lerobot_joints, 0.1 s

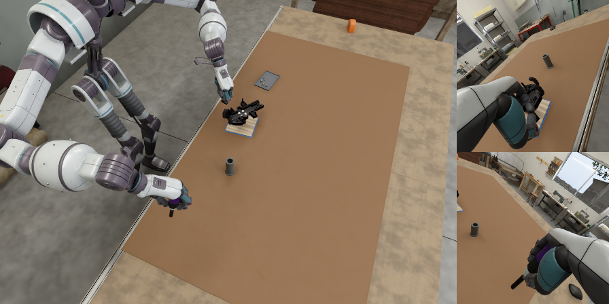R joints 68 73 -39 88 89 -65 -17, 719 -558 1093, 1 0 -100, 91 42 1, 25, tips 22 37 152, 34 82 154, 9 83 153. L joints 59 56 -60 125 42 -61 33, 576 137 890, 0 -1 -100, -84 54 0, 0, tips 25 -47 133, 28 -70 135, 9 -56 78. Torso joints 510. Base. Camera 1093 -922 2033, -25 54 -80, 91 42 0
{"right_j1.pos": 68.0, "right_j2.pos": 73.0, "right_j3.pos": -38.7, "right_j4.pos": 88.5, "right_j5.pos": 89.1, "right_j6.pos": -65.3, "right_j7.pos": -17.2, "right_grip.pos": 21, "right_thumb_x.pos": 22.0, "right_thumb_y.pos": 37.2, "right_thumb_z.pos": 151.9, "right_index_x.pos": 33.7, "right_index_y.pos": 82.4, "right_index_z.pos": 153.6, "right_middle_x.pos": 9.1, "right_middle_y.pos": 83.0, "right_middle_z.pos": 153.3, "left_j1.pos": 58.7, "left_j2.pos": 55.8, "left_j3.pos": -60.4, "left_j4.pos": 124.9, "left_j5.pos": 42.1, "left_j6.pos": -60.9, "left_j7.pos": 32.8, "left_grip.pos": 0, "left_thumb_x.pos": 24.9, "left_thumb_y.pos": -46.9, "left_thumb_z.pos": 132.7, "left_index_x.pos": 27.8, "left_index_y.pos": -70.3, "left_index_z.pos": 135.2, "left_middle_x.pos": 8.8, "left_middle_y.pos": -56.1, "left_middle_z.pos": 78.2, "t1.pos": 510.1, "forward.pos": 0.0, "left.pos": 0.0, "turn_left.pos": 0.0}

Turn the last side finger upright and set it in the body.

{"right_j1.pos": 67.9, "right_j2.pos": 73.1, "right_j3.pos": -38.7, "right_j4.pos": 88.6, "right_j5.pos": 89.0, "right_j6.pos": -65.3, "right_j7.pos": -17.1, "right_grip.pos": 8, "right_thumb_x.pos": 24.1, "right_thumb_y.pos": 60.3, "right_thumb_z.pos": 144.6, "right_index_x.pos": 32.2, "right_index_y.pos": 72.5, "right_index_z.pos": 150.7, "right_middle_x.pos": 8.4, "right_middle_y.pos": 70.4, "right_middle_z.pos": 148.4, "left_j1.pos": 57.9, "left_j2.pos": 55.3, "left_j3.pos": -60.8, "left_j4.pos": 123.9, "left_j5.pos": 40.6, "left_j6.pos": -59.9, "left_j7.pos": 32.6, "left_grip.pos": 0, "left_thumb_x.pos": 25.6, "left_thumb_y.pos": -50.8, "left_thumb_z.pos": 130.9, "left_index_x.pos": 28.0, "left_index_y.pos": -66.6, "left_index_z.pos": 133.3, "left_middle_x.pos": 8.9, "left_middle_y.pos": -56.1, "left_middle_z.pos": 78.1, "t1.pos": 510.4, "forward.pos": 0.0, "left.pos": 0.1, "turn_left.pos": 0.0}
